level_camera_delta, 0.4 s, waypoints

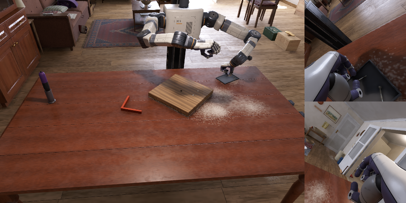R 346 528 1071, 62 78 -9, 77 -63 -13, 4, tips 18 33 106, 18 61 108, 7 44 74, -10 40 66, -21 39 60. L 569 843 1393, 0 100 0, 33 0 -94, 3, tips 17 -34 107, 18 -60 108, 6 -44 74, -10 -41 66, -21 -39 60. Base. Camera 856, 0 62 78, 100 0 0

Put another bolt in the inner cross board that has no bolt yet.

R500500500500500500499t500500500i500500500m500500500r500500499l500500500 L505516502499500500501t500500500i500500500m500500500r500500500l500500500
